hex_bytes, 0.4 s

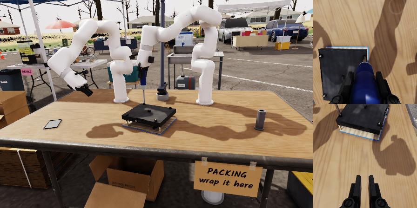R -436 336 1121, 70 71 -12, -18 1 -98, 12. L -97 252 1188, -21 98 6, 47 5 88, 36. Camera 524, -2 36 93, 100 5 0

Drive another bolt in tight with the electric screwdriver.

800800800800800800DD77D6819869800800800FFF
